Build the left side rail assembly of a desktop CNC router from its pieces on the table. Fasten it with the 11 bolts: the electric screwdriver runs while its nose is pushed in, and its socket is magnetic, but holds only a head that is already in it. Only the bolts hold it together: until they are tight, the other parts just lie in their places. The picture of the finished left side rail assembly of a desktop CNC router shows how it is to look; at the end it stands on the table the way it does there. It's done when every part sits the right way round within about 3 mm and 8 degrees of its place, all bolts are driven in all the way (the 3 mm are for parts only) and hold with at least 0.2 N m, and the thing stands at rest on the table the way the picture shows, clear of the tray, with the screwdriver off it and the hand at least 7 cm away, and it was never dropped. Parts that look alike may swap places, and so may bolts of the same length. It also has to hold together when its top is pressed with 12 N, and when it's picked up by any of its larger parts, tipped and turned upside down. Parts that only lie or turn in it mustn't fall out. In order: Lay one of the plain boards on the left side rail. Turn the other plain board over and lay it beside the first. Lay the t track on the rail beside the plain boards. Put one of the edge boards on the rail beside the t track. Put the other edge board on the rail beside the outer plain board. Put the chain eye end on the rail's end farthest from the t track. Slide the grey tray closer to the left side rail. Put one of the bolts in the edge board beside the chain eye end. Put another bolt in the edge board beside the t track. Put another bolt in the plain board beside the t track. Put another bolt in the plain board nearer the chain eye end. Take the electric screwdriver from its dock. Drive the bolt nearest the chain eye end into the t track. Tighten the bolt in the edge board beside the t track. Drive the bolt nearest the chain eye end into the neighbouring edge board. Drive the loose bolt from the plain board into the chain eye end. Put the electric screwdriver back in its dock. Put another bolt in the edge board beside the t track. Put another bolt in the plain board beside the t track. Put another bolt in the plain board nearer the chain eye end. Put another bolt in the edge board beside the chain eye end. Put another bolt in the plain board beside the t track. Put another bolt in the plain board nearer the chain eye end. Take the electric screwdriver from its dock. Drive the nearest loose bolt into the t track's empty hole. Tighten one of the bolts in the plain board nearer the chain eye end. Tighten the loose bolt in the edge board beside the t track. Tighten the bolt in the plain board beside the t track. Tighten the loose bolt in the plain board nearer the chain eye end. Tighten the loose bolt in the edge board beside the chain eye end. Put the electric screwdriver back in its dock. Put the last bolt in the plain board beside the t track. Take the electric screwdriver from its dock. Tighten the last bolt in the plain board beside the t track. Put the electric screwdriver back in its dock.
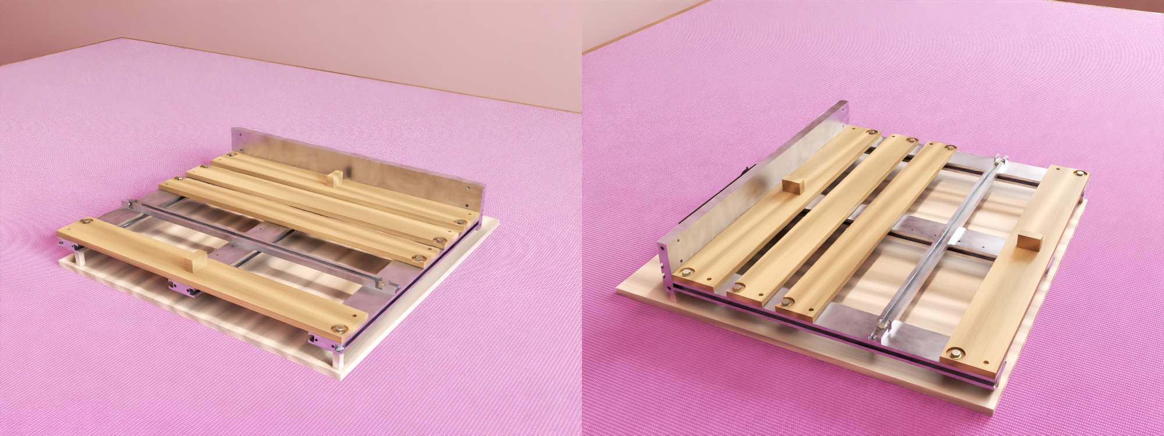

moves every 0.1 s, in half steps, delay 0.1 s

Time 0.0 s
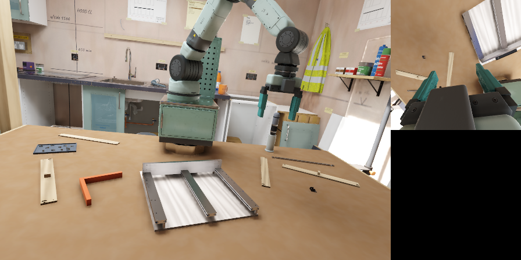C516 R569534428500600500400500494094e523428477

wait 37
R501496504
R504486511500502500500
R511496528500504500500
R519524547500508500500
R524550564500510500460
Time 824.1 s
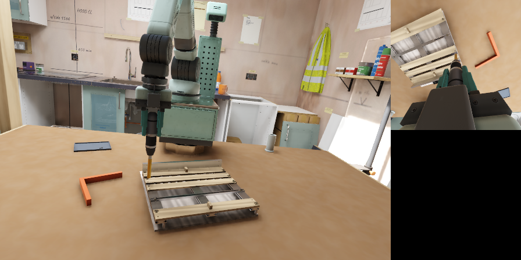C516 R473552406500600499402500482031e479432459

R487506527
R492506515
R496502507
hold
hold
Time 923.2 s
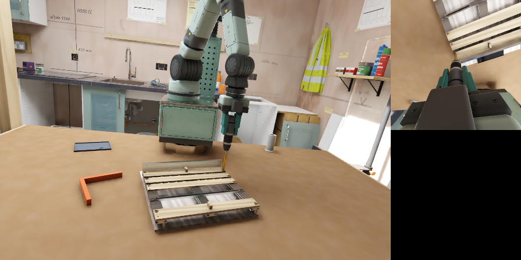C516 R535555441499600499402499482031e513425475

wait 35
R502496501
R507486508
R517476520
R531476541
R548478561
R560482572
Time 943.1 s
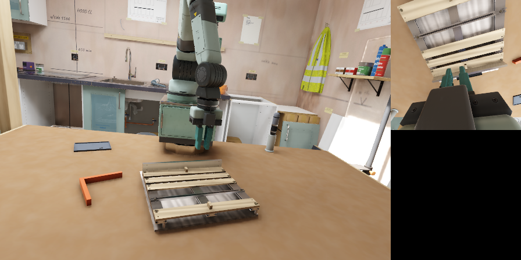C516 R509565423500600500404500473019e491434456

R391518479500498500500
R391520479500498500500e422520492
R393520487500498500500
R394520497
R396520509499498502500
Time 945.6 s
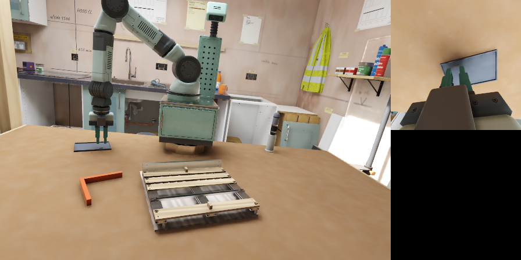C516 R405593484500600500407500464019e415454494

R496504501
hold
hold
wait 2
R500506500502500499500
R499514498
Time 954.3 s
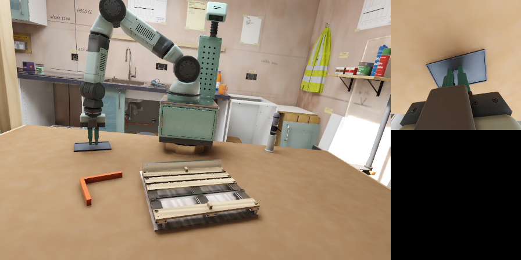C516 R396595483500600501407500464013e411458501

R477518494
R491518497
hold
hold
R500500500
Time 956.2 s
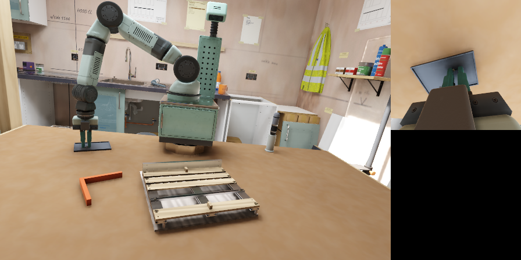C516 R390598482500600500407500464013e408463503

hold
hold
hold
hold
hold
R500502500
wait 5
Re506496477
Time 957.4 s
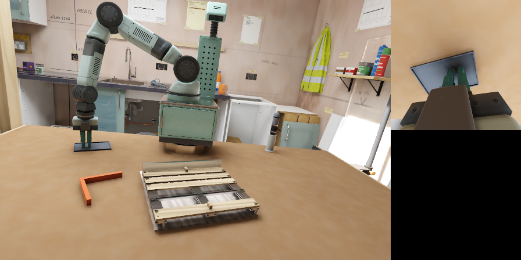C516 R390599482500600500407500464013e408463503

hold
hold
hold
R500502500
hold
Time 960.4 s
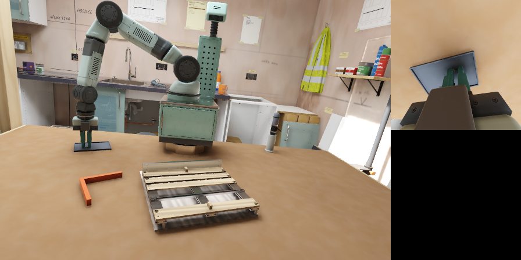C516 R390599482500600500407501464020e408463500

hold
R500502500
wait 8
R502500499
R503490495
R505478488498500499500
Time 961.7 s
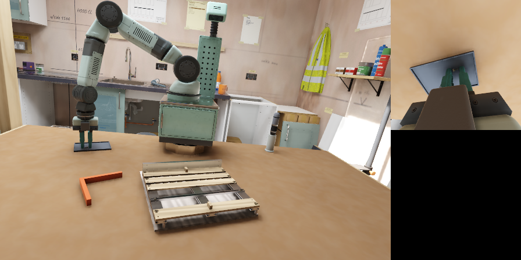C516 R390599482500600500407500464019e408463500

R512476471491500497500
R519480459484500495492
R521486454484500495500
R520490456486500494500
R517498466488500495500
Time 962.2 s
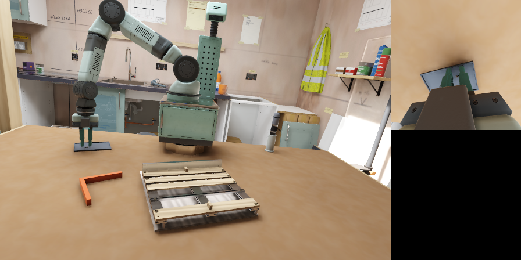C516 R393594474503600491407500464019e409460505

R511504480491500497500
R505504490
R501502496
hold
hold
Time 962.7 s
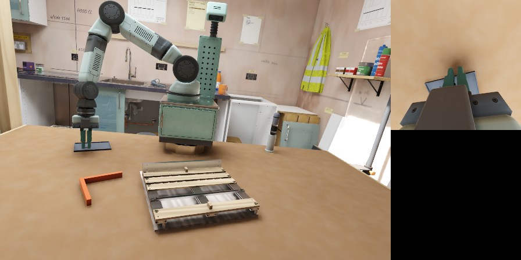C516 R396594468506599485407500464011e408462507

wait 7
R500494500499502498500
R501482502498506499500
R499476504493514498500
R497480503489526497500
R495486506484538496500
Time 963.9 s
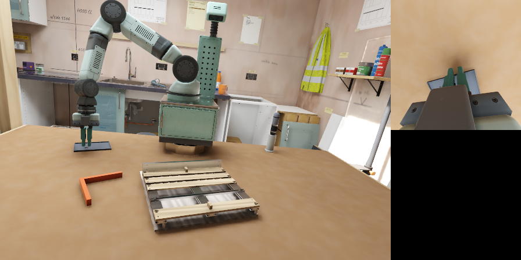C516 R396591469506598482405500469011e409460511

R498490507480544498500
R496494507477548499500
R494496508477548501500
R494498508478548503500
R495498510478548505500
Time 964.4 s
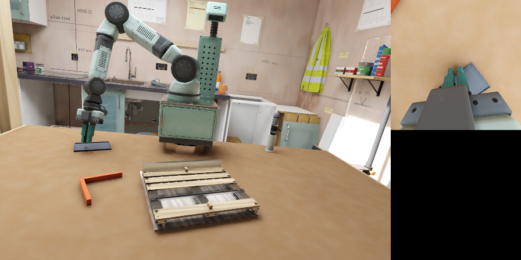C516 R395589470496593464400500509011e410459522

R493500511479548506500
R491500511480548508500e496516526
R491500511480548510500
R491500513483546512500
R491502513483548514500
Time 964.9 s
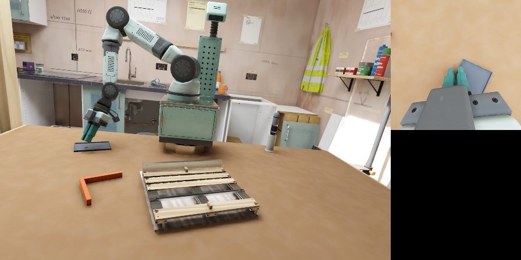C516 R393589473471583453415500552011e409463529

R490502514484548515500
R490502516486546515500
R491502517488542516500e481554508
R493504517490538516500
R496506514493532512500
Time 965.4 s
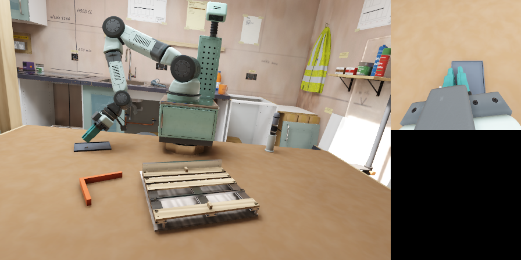C516 R390589477442571461444500583011e404474531

R497508509495524510500
R497512505498516507500
R499512502499510504500
R498508501
hold
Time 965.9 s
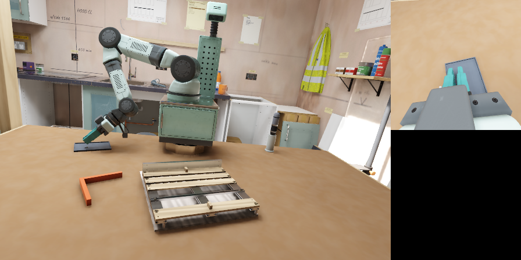C516 R389592479430565471462500593011e401485529

R500500500
hold
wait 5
R500504500
R500512500498500501500
R502518499
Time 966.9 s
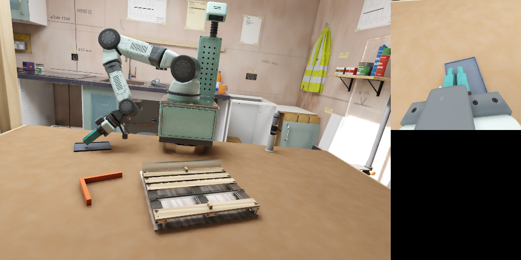C516 R389592479429565471462500593011e400486529

R502518501e495526506
R500512500
hold
hold
hold
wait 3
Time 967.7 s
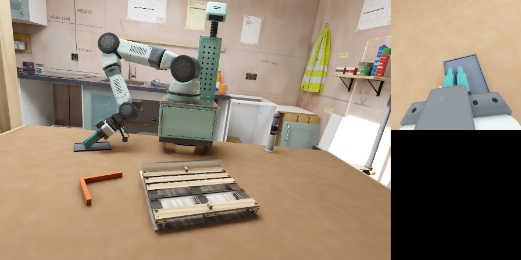C516 R389596479429564471462500593011e400490530

R500502500
hold
R500502500
hold
R500502500
hold
R500502500
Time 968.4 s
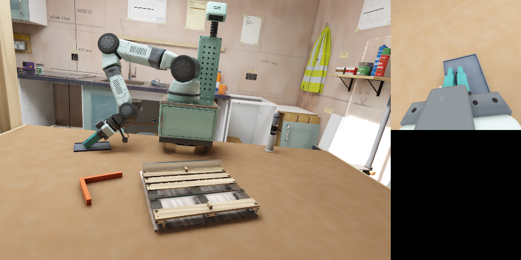C516 R389596479429564471462500593011e400491530

hold
R500502500
hold
R500502500
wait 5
Re496458365
R501502502500500500489
hold
hold
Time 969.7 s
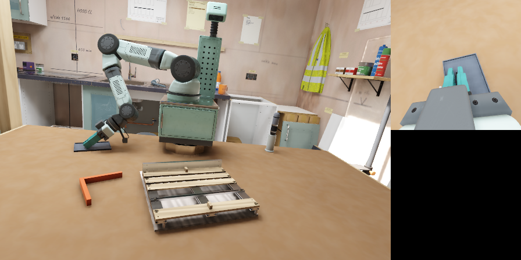C516 R389597480429564471462500593010e400491530

hold
hold
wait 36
R503488497501500496500
R505470496503500491500
R507464496509500481500
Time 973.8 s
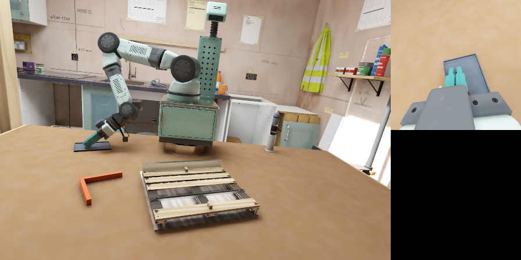C516 R390595479430566471462500593006e400490530

R514464491515500466500
R522468489518500455500e540374454
R526470488520500450500
R531472486521500447500e559384413
R536472483521502447500
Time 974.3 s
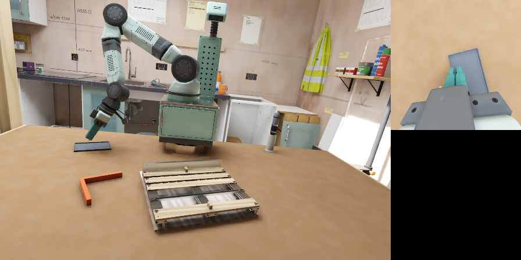C516 R395586477457589483462500593006e408462519

R532476475515502460500e563428384
R523484474509500476500
R521492479507500483500
R521494481506500486500
R521494481504500486500
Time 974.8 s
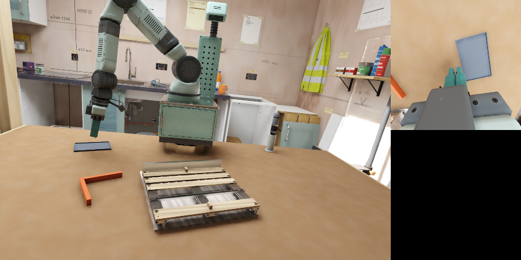C516 R402582472484599494463500593006e423445492

R518494478505500488500
R521490475505500488500
R542490460506500486500
R567490438508502485500
R575494425
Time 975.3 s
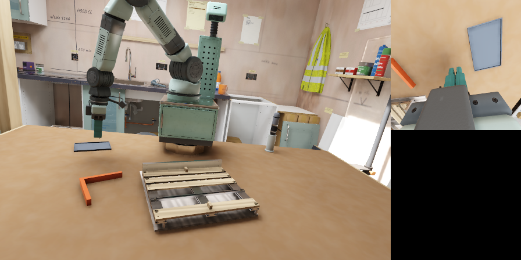C516 R411579463497600498463501593006e441444464

R576498420503500495500
R575500418499500498500
R573500419
R571500418
R569500418
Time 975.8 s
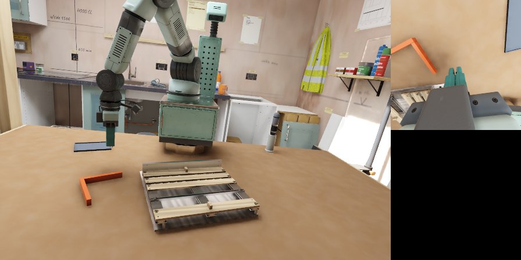C516 R432578441500600500464500593006e463445449

R571500418500502500500
R573500419
R573502419499500498500e584524474
R573504419500500494500
R578508420504502486500
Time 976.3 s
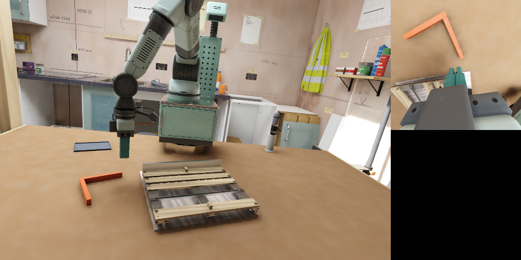C516 R451579419501600501465500594006e486450440

R577510424508502479500
R570514437511500469500
R555516456513500460500
R541522469511500461500
R529526479509500468500
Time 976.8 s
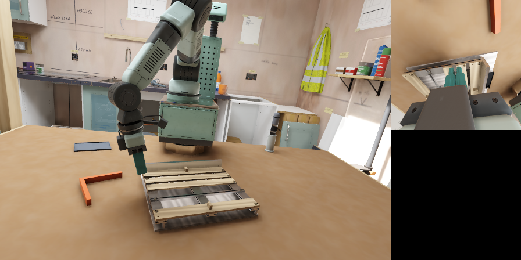C516 R469582403526596511466499594006e492461433

R515528489506500479500
R505528494503502489500
R501518498
hold
R500500500
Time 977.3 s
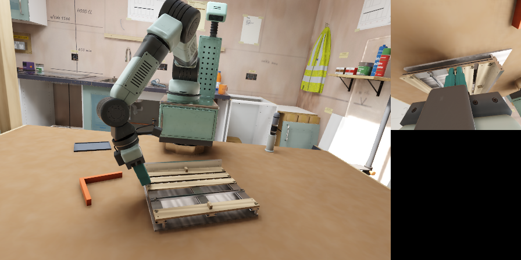C516 R472588401538591514466500594006e484470429

hold
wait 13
R501506502
R499512502
R499510502
hold
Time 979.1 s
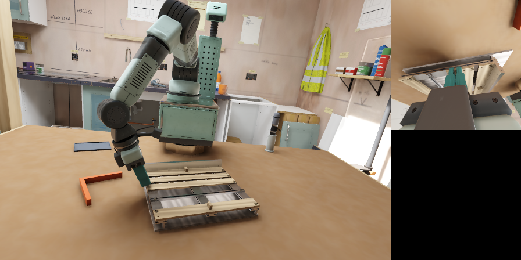C516 R472590401538591514466500594006e484471428

hold
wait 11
R502500499500496500500
R502500499500490500500
R502502499500490500500
hold
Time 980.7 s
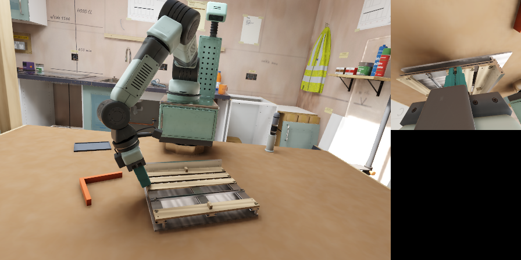C516 R472590401537591516462500592006e484471428

R500500500
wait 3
R498500501500504500500
R498500501501512502500
R499500502499514502500
hold
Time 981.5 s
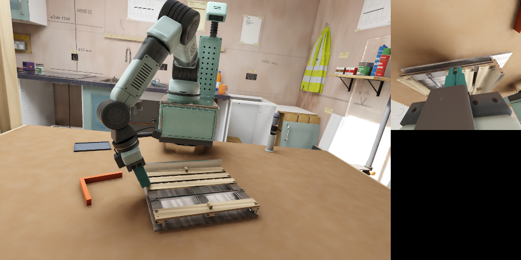C516 R472590401537592515465499594006e484471428

hold
R500500500500502500500
hold
hold
hold
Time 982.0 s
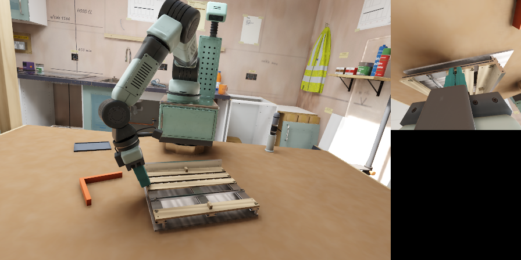C516 R472590401537592512469500595006e484470429

hold
R501500498500496500500
R501500498500492500500
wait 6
R500502500
hold
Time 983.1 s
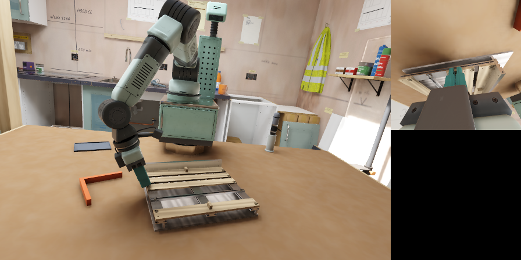C516 R472590401537592514465500594006e484471428

hold
hold
R500502500
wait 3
R500502500
hold
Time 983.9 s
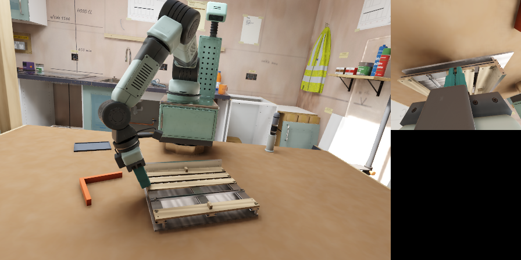C516 R472590401537592514465500594006e484471428

hold
hold
R500502500
hold
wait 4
Re461488508
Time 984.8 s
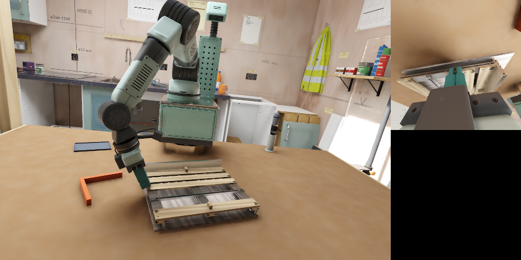C516 R472591401537592514465500594006e484472428

R500500500500500500514
R498500499500500500505
hold
R500500500
hold
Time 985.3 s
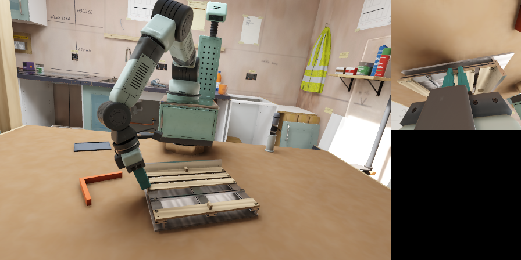C516 R472591401537592514465500594015e479470429

hold
hold
hold
hold
hold
